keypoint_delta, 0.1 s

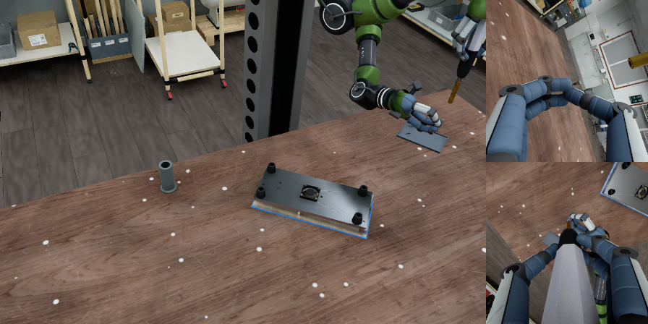R 550 493 928, 1 100 -1, -99 1 -13, 19, tips 0 -17 145, 12 20 146, -12 18 146. L 543 709 918, 79 20 -58, -17 -83 -53, 0, tips 0 4 129, 12 -3 130, -12 -4 131. Base. Camera 1683, 1 68 73, 100 -2 0

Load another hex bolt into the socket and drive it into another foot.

R500506500486500495515500503t500527486i500475489m500477490 L500500500t500500500i500500499m500501499 B500500500
